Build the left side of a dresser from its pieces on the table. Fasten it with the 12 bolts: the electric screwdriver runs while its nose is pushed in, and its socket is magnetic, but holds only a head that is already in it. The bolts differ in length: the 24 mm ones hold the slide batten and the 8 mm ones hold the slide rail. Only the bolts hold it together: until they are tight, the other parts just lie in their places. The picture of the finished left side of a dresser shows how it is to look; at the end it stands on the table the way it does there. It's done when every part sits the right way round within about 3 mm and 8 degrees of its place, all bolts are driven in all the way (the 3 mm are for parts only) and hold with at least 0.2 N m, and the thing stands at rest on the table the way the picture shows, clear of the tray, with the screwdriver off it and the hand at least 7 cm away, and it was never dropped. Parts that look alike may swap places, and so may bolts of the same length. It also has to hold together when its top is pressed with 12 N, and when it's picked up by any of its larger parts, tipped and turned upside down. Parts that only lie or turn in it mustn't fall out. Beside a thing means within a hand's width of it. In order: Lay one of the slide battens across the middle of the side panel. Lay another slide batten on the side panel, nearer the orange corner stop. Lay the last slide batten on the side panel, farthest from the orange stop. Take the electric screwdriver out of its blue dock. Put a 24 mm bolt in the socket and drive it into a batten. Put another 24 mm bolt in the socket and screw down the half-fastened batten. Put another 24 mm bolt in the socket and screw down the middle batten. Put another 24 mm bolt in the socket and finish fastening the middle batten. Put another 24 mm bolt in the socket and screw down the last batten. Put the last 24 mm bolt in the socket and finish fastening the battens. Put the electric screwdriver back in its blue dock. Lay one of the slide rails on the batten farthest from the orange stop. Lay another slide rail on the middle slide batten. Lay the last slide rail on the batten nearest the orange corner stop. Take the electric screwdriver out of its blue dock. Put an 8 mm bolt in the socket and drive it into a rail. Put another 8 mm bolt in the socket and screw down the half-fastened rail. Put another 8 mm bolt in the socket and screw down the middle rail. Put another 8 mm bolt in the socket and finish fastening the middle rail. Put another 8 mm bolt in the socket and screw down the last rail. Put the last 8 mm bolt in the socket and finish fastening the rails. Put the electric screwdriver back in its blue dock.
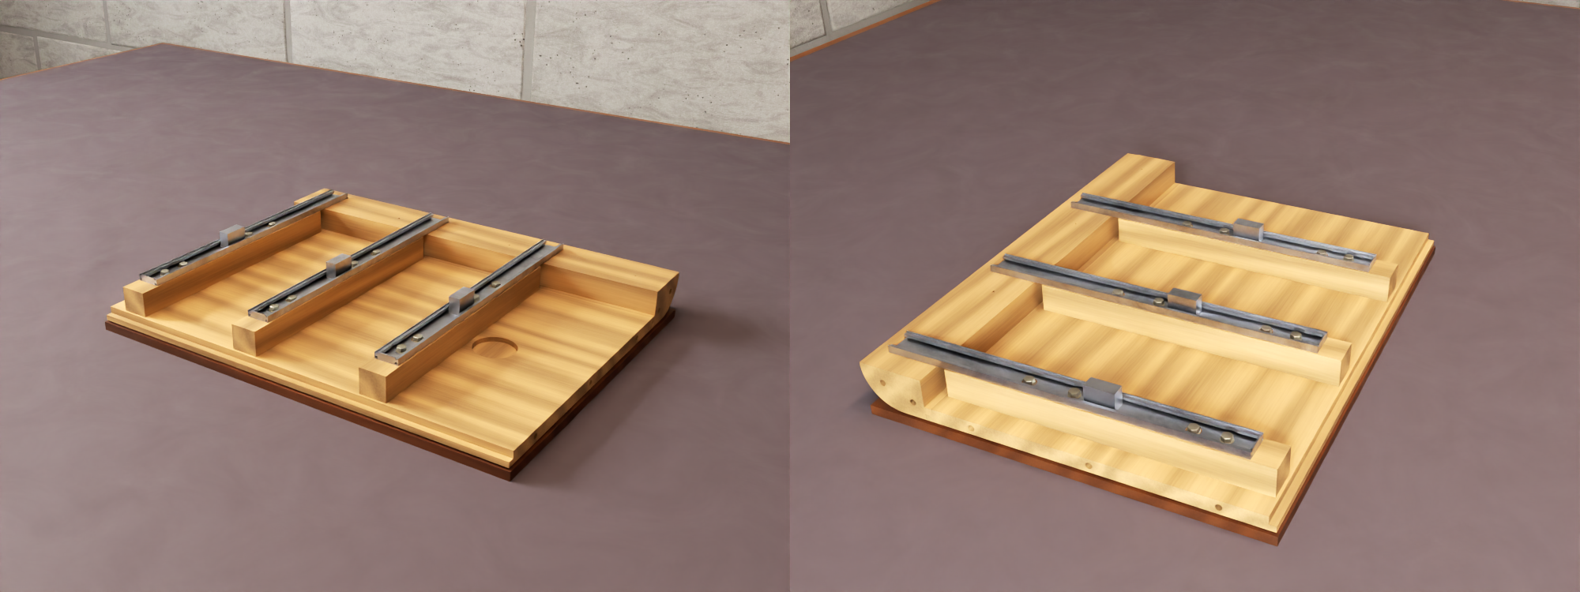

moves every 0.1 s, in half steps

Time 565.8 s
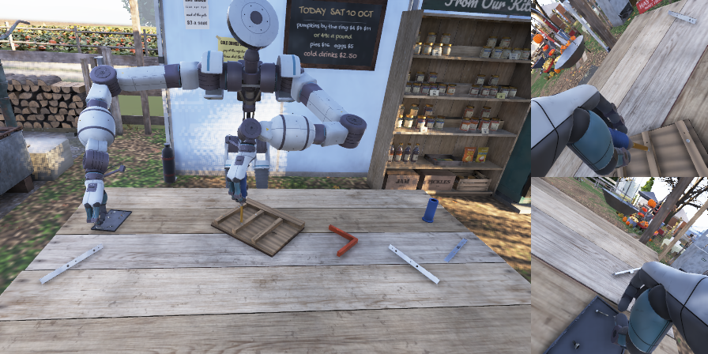C525 R352679510507599490511490401000t524545633i527572635m508555593e320564632 L490644514518598504533490594021t521469653i533426654m508428655e600591571

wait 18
Lt501471491
hold
hold
Lm500512495
hold
hold
hold
Lm499512495
hold
Lt502471491
hold
hold
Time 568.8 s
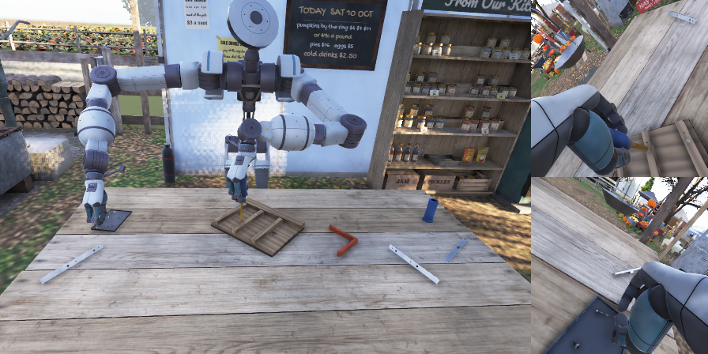C525 R352679510507599490511490401000t524545633i527572635m508555593e320564632 L490644514518598504533490594021t520469653i533426654m509428655e600591571

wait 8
R500496500
R497492501
R498484499 Lt503471491
R500476500498502499500
R503468499 Lm499512494
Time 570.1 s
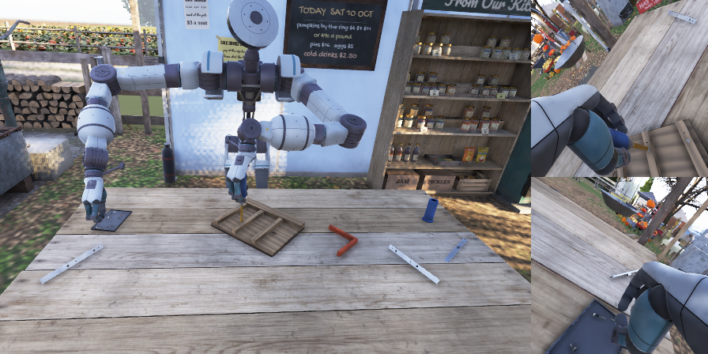C525 R352676510507599490510489401000t524545633i527572635m508555593e320563634 L490644514518598504533490594021t520469653i533426654m509428655e600591571

R502466501496502500500
R500460500
R499458502
R498456499498500499500
R500458500496502499500
